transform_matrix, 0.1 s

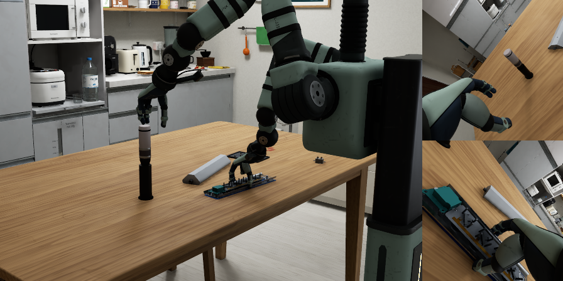R 486 -121 776, 0 0 -100, 100 -9 0, 61, tips 13 2 104, 20 75 105, 5 76 105, -8 35 49. L 469 292 1048, 0 0 -100, -100 -1 0, 55, tips 13 -6 104, 20 -73 105, 6 -73 105, -9 -34 55. Base. Camera -569 1272 1326, 63 -74 -23, -76 -65 1
right matrix: 0.095 0.996 0.000 0.486 0.996 -0.095 -0.001 -0.121 -0.001 0.000 -1.000 0.776; gripper: 0.061; thumb: 0.013 0.002 0.104; index: 0.020 0.075 0.105; middle: 0.005 0.076 0.105; ring: -0.008 0.035 0.049
left matrix: 0.009 -1.000 -0.003 0.469 -1.000 -0.009 -0.004 0.292 0.004 0.003 -1.000 1.048; gripper: 0.055; thumb: 0.013 -0.006 0.104; index: 0.020 -0.073 0.105; middle: 0.006 -0.073 0.105; ring: -0.009 -0.034 0.055
base: 0.000 0.000 0.000

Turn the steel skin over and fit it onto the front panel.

right matrix: 0.095 0.995 0.000 0.486 0.995 -0.095 -0.001 -0.121 -0.001 0.000 -1.000 0.776; gripper: 0.066; thumb: 0.013 -0.001 0.104; index: 0.020 0.079 0.105; middle: 0.005 0.079 0.105
left thumb: 0.013 -0.005 0.104; index: 0.020 -0.074 0.105
